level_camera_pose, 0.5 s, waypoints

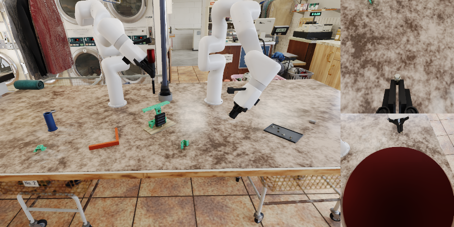R -106 210 899, 70 71 -10, -14 0 -99, 29. L 296 422 825, -55 84 -6, -13 -1 99, 3. Camera 525, -1 45 89, 100 3 0
R473553475570571490486500401029 L574605456445584494487499599003

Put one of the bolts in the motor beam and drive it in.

R473552475570571490486500401000 L524597467415551491488499599003
